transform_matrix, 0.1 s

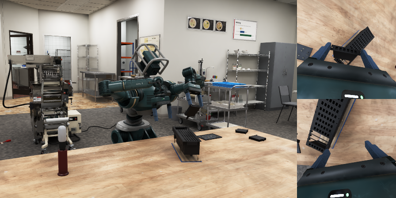R 444 -270 183, 25 0 -97, 0 -100 0, 110. L 550 -107 261, 46 -21 -86, -9 -98 19, 93. Base. Camera 1445 -1393 502, -70 70 -14, 70 71 2
right matrix: 0.968 0.002 0.252 0.444 0.003 -1.000 -0.003 -0.270 0.252 0.003 -0.968 0.183; gripper: 0.110
left matrix: 0.882 -0.089 0.462 0.550 0.011 -0.978 -0.209 -0.107 0.471 0.189 -0.862 0.261; gripper: 0.093
base: 0.000 0.000 0.000

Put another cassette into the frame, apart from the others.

right matrix: 0.968 0.003 0.251 0.445 0.004 -1.000 -0.004 -0.271 0.251 0.004 -0.968 0.183
left matrix: 0.795 -0.388 0.467 0.538 -0.200 -0.894 -0.401 -0.134 0.573 0.226 -0.788 0.261; gripper: 0.080
